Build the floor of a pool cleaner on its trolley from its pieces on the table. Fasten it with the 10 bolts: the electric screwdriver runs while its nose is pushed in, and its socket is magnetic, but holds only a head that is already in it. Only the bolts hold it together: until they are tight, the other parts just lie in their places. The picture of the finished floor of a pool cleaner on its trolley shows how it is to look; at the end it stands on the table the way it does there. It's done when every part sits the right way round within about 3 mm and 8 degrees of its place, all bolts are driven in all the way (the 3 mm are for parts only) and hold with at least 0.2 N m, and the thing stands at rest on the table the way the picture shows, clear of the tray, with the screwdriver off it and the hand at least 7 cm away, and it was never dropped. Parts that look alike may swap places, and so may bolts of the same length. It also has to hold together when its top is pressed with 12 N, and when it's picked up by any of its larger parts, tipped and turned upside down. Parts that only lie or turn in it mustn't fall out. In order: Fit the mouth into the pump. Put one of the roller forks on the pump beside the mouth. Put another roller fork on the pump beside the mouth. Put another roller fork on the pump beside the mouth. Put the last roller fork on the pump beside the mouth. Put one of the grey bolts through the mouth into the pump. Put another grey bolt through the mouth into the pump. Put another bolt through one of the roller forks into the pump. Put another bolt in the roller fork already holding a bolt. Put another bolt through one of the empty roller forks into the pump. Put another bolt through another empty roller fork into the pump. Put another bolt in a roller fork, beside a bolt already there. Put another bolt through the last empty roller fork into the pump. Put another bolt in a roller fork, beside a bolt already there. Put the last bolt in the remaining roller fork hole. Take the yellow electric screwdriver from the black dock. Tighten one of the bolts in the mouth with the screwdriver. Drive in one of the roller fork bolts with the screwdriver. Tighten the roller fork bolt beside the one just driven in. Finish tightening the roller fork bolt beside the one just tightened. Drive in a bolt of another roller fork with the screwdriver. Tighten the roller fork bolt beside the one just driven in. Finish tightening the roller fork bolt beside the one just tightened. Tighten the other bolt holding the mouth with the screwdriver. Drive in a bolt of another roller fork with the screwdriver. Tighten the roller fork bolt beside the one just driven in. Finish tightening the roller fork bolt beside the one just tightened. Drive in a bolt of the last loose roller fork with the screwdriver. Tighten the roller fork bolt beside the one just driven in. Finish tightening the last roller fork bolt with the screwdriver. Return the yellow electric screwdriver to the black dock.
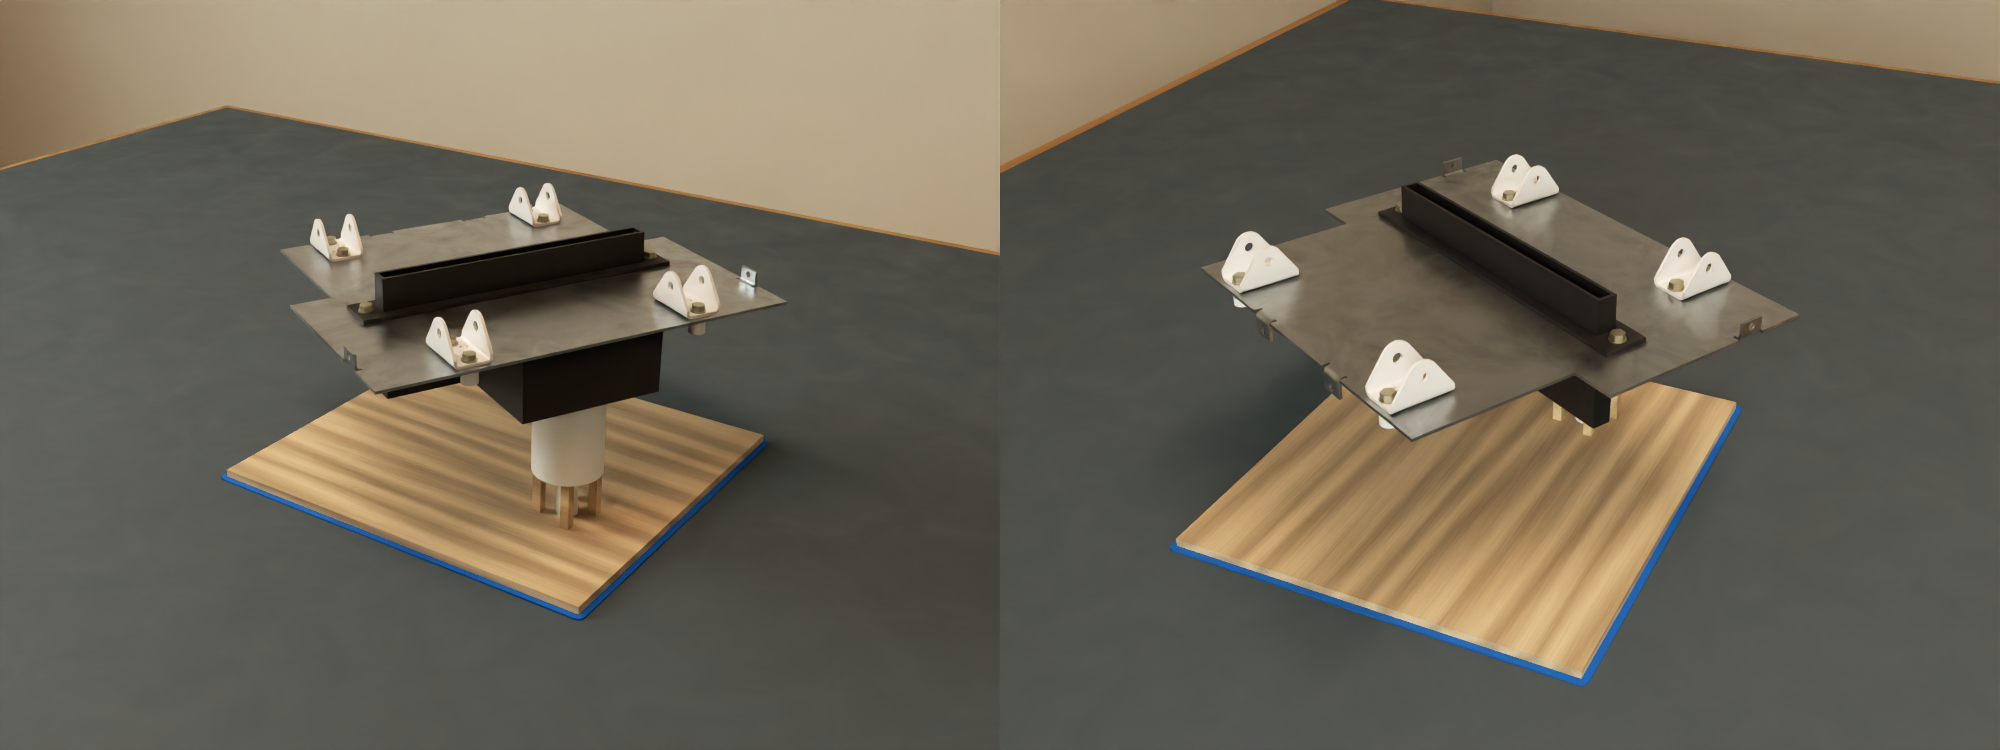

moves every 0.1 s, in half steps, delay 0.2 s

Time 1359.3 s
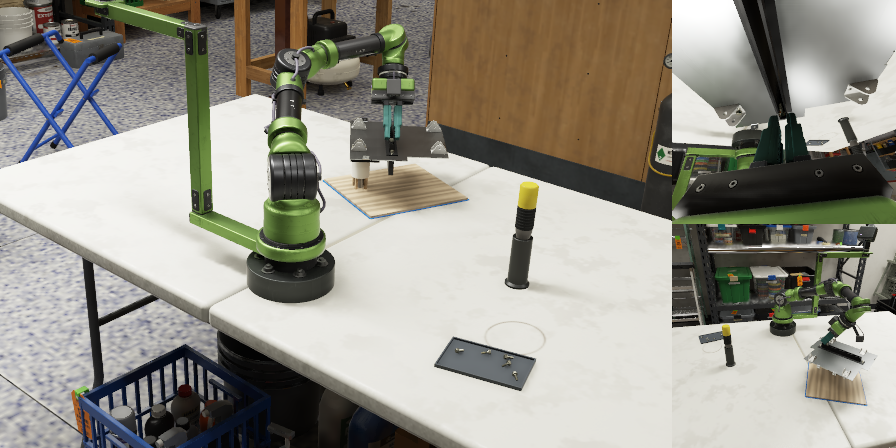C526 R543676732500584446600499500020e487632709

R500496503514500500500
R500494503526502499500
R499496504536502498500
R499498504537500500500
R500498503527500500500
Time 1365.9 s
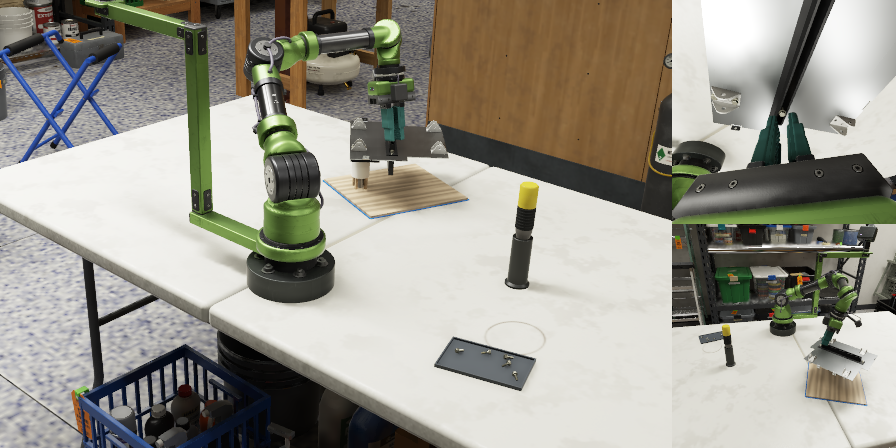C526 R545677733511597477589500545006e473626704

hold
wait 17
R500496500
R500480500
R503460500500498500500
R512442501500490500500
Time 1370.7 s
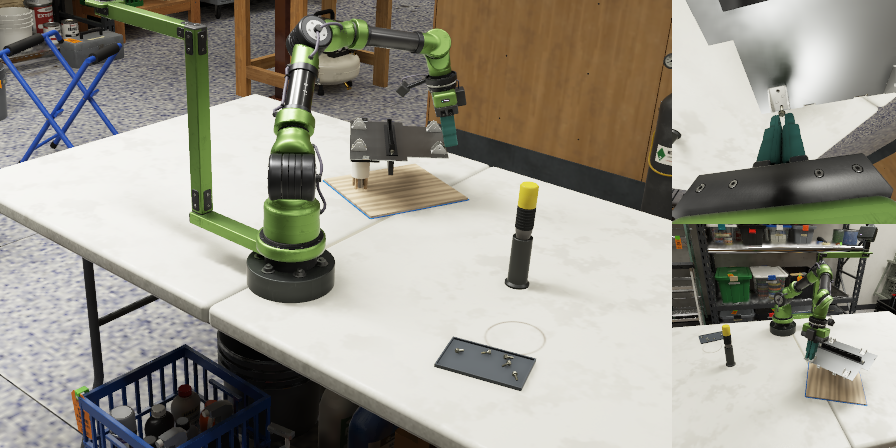C526 R577678734522598499502501600006e496612697

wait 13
R500500500500500497500
R500500500499500492500
hold
hold
hold
hold
hold
hold
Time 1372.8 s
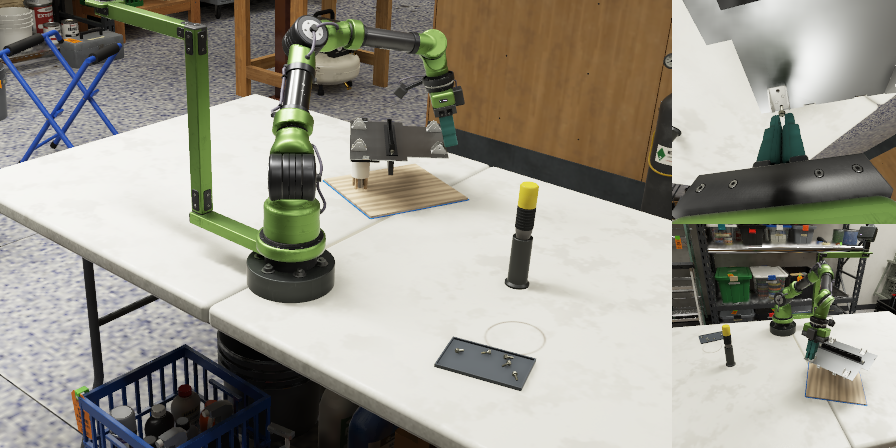C526 R577678734525597498502502600006e494612697

hold
hold
R500504500e495506507
R500508500
R500508500
R500504500
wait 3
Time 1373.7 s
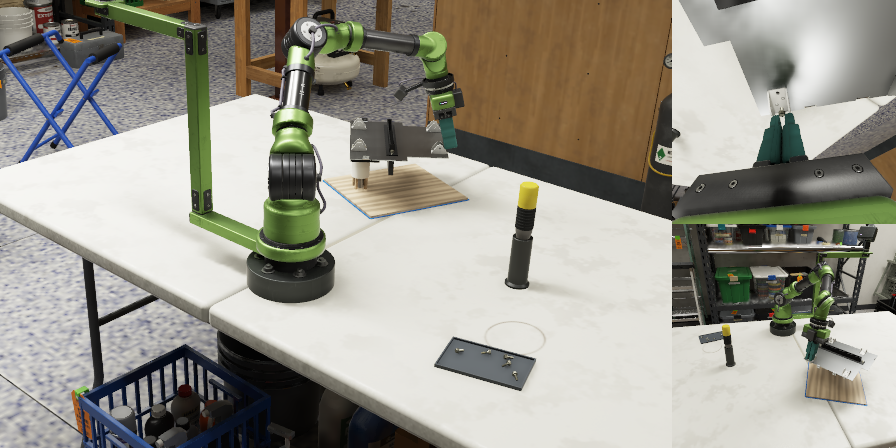C526 R576680734525597498502502600006e494613698

hold
hold
hold
R500500500500500497500
R500500500498500496514
R500500500500500497504
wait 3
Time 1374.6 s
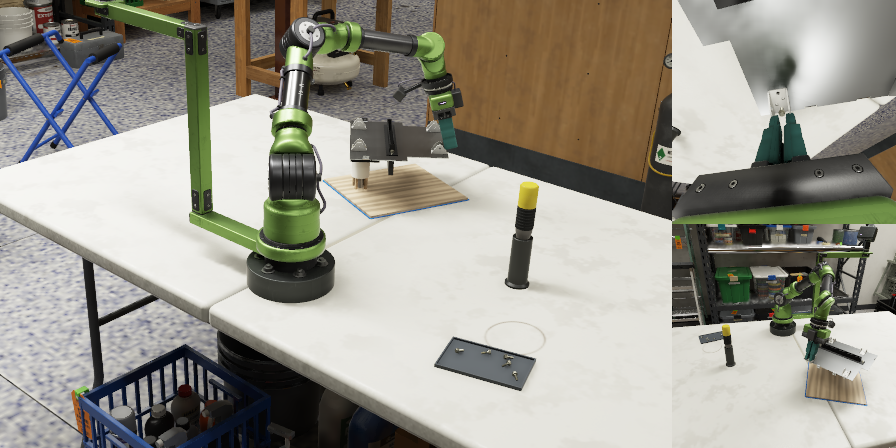C526 R577680734527596498502502600020e493613698

hold
hold
hold
hold
hold
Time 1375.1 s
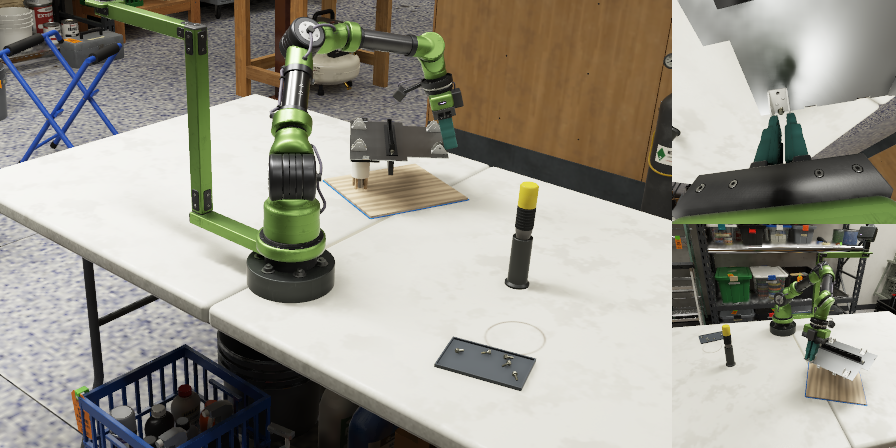C526 R577680734527596498502502600010e493613698

hold
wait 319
R500498500
R507482497
R513466489500500500504
R510464458
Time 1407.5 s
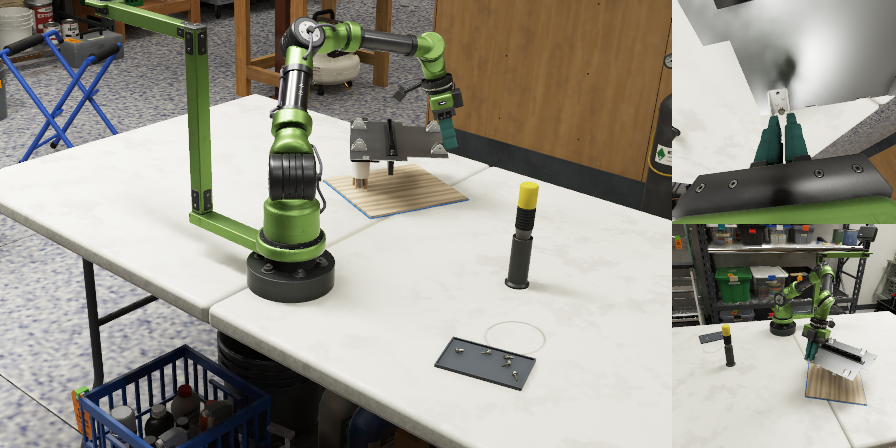C526 R577678733527596498502502600010e493613698

R506470423500500497500
R500478404501500496500
R497488397501500496497
R498500396502500497500e478460452
R498512396502500497500
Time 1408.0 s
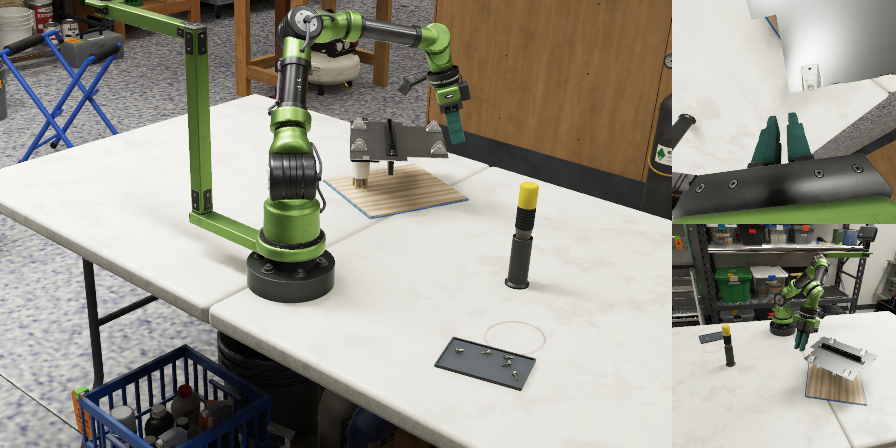C526 R579671714530595499502501600014e490602687

R497522397501500496500
R499530398501500496500
R499534398501502496500
R500534394
R498530393500500497500
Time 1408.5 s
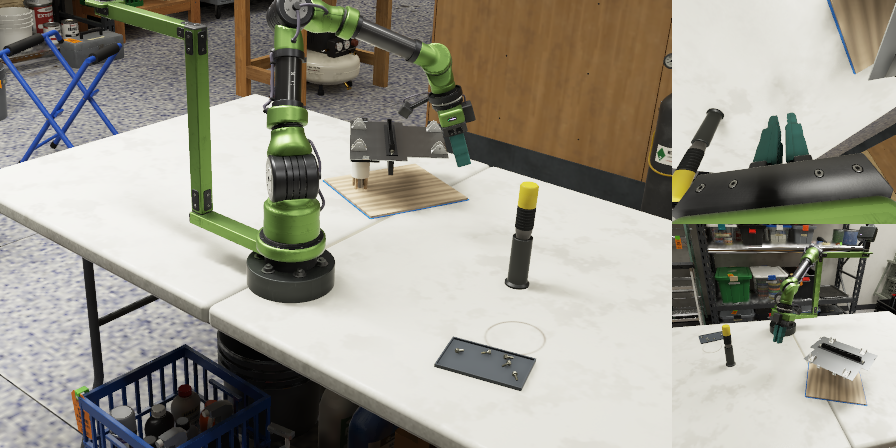C526 R579676689533594501501499600011e488593674

R498528393501500496500
R500524394501500496500
R502518394501502496500
R500512394501500496500
R498508393502500497500
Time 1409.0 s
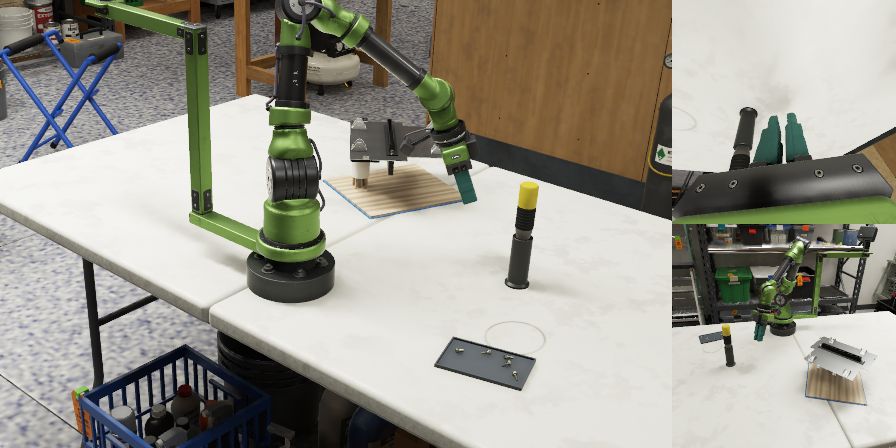C526 R579684658537593502502497600011e494586658

R499504391502500497500
R502500391501502496500
R501498392
R502498391500500497500
R502500391501500496500
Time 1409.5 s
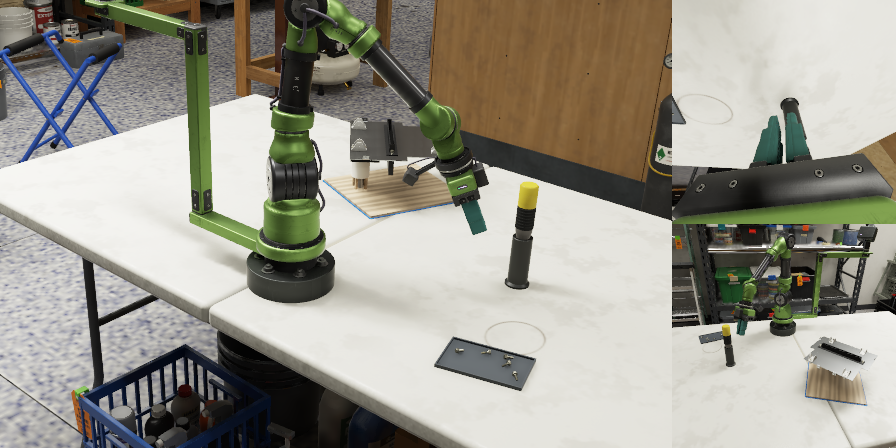C526 R580685632540592504502495600011e497584639

R501502392501500496500
R501510395501500496500
R502520398501502496500
R503534404501502496500
R504548409501500496500
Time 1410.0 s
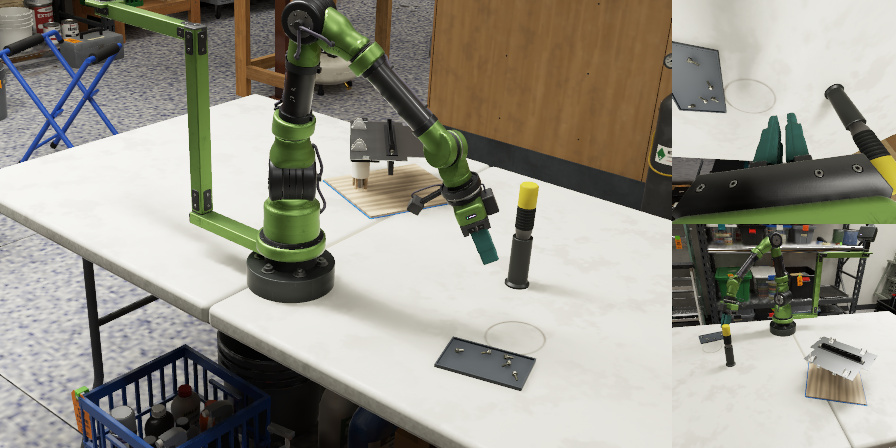C526 R581687600544590505501493600011e498587616

R502560415501500496500e514542412
R501564422
R501564440500502497500
R501558461
R498540482
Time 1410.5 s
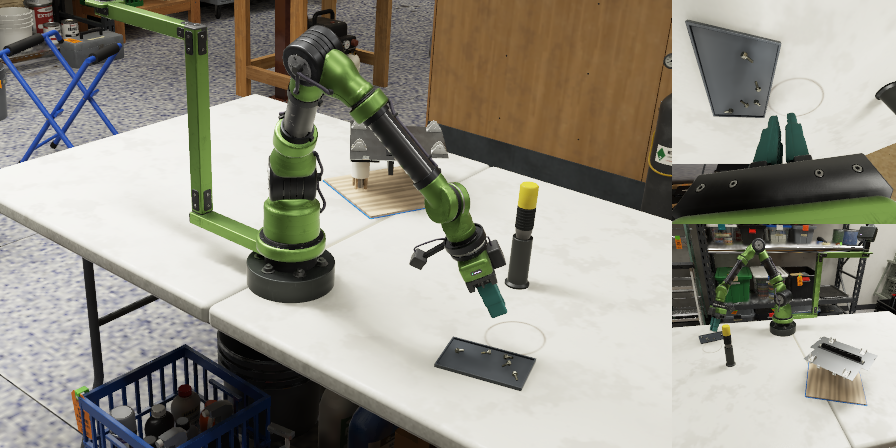C526 R582703579546588506501492600011e502598593

R499522494500500500500
hold
R500502500
hold
hold
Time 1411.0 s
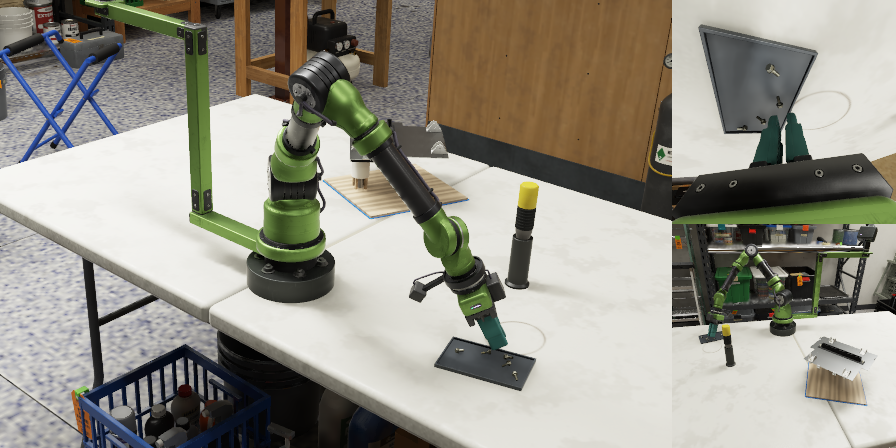C526 R581708576547588506501492600011e503602588

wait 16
R500502500500500497500
R497508500499498494500
R494512501499496494500
R496512499
R498512499
hold
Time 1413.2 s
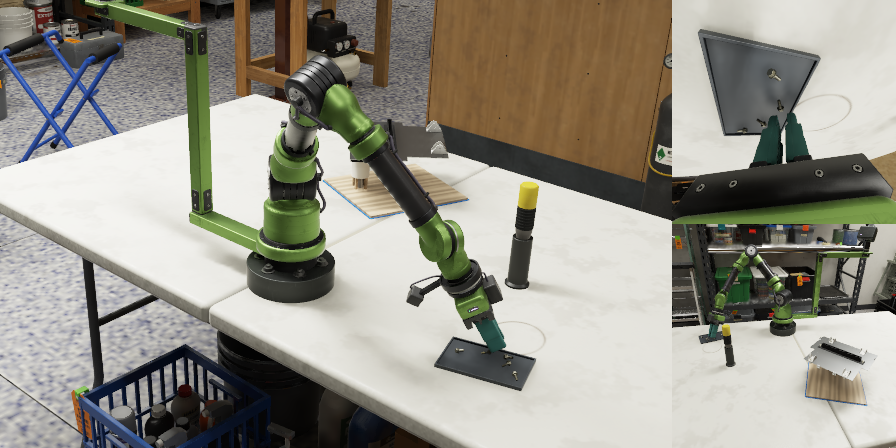C526 R581710576550587507499493600011e501604585

hold
R500500500500500500489
hold
hold
hold
hold
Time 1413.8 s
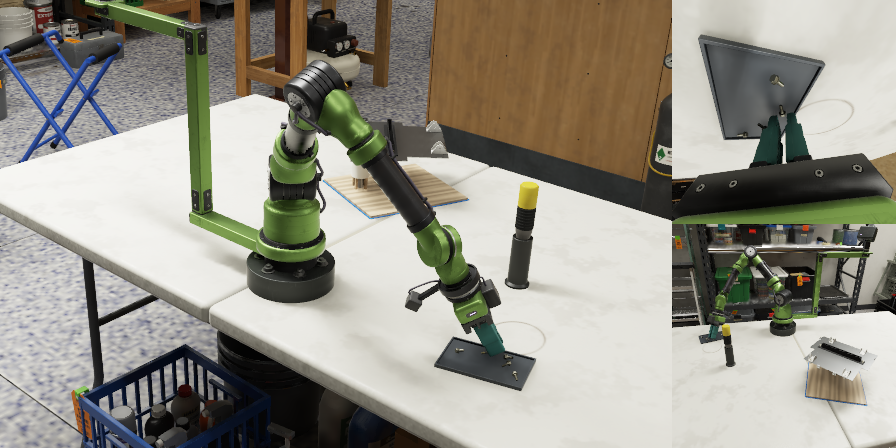C526 R581711576550587507499493600005e501605585

R499504502
hold
R500500500
hold
hold
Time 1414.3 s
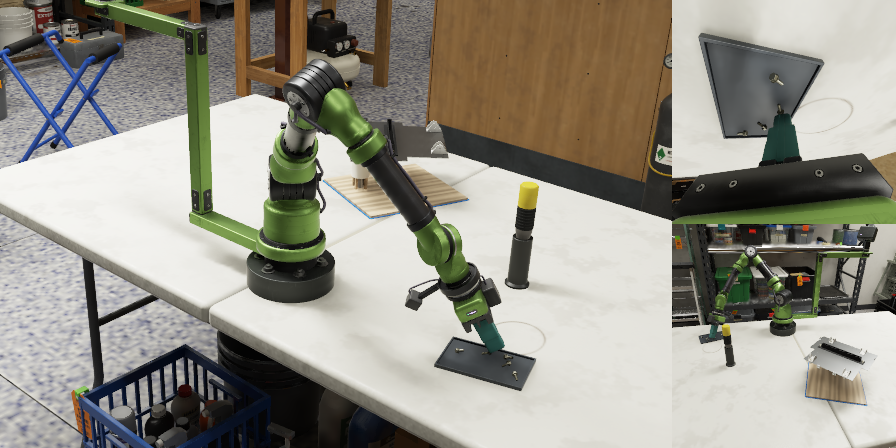C526 R581711576550587507499493600000e501604585

hold
hold
hold
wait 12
R500488500
R500472500500500500540
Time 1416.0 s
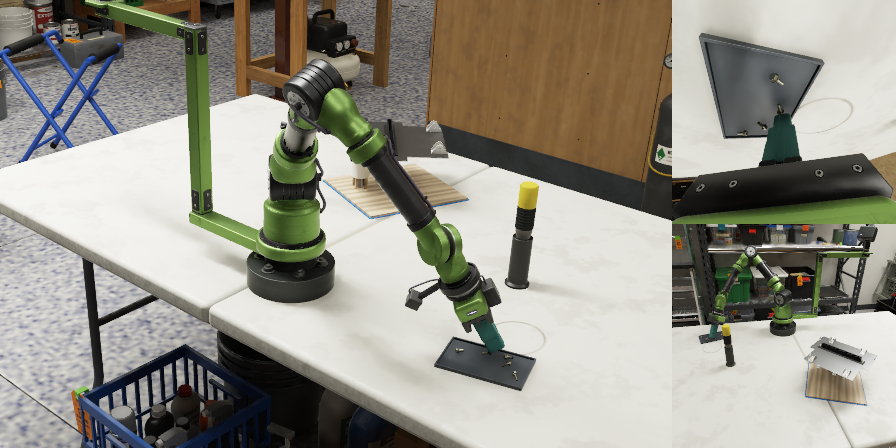C526 R581711576550587507499493600000e501604585

R500462497499502509540
R497460493499504522540e525468547
R497464490499506536540e541474546
R494472488499510546540e551490532
R490476486500510552540e552506513
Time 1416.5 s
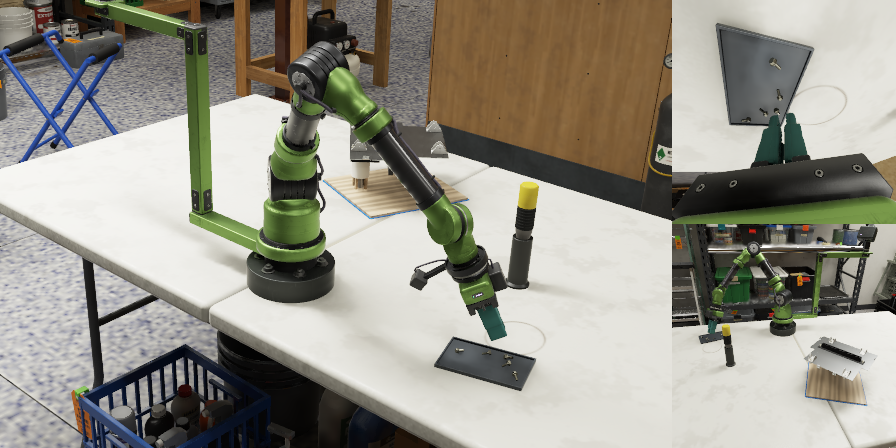C526 R580701575532595504504494600030e505598594

R490478486500510554540e547524487
R492480484500510554528e541544460
R493482483500510552500e536562442
R493492485501510540500e529566442
R494508491502508528500e521558454
